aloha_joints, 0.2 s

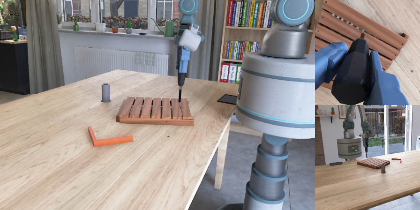R joints -14 26 136 4 15 -25, 395 92 203, 3 3 -100, -56 83 0, 29. Torso joints 285. Base. Camera 65 1122 405, 37 -87 -32, -92 -40 3
[-0.237, 0.459, 2.379, 0.062, 0.266, -0.428, 0.32, 0.285, 0.000, 0.000, 0.000]

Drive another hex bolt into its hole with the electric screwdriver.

[-0.235, 0.475, 2.396, 0.045, 0.231, -0.460, 0.00, 0.285, 0.000, 0.000, 0.000]
